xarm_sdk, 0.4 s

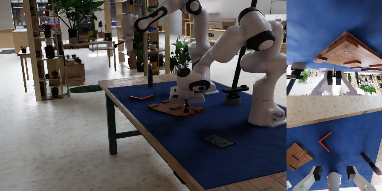R 591 -454 330, 0 0 -100, -17 -99 0, 50. L 409 133 81, -32 -49 -81, 87 -48 -5, 6. Camera 1181 1678 610, -30 -92 -26, -95 32 -3
right.set_servo_cartesian([591.1, -454.1, 329.8, -179.8, 0.0, -9.6])
right.set_gripper_position(533)
left.set_servo_cartesian([408.6, 133.0, 81.2, -176.2, 35.4, 63.1])
left.set_gripper_position(65)

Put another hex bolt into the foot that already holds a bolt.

right.set_servo_cartesian([591.0, -454.2, 329.9, -179.8, 0.0, -9.6])
left.set_servo_cartesian([402.8, 123.7, 80.0, -179.6, 37.1, 60.7])
left.set_gripper_position(4)
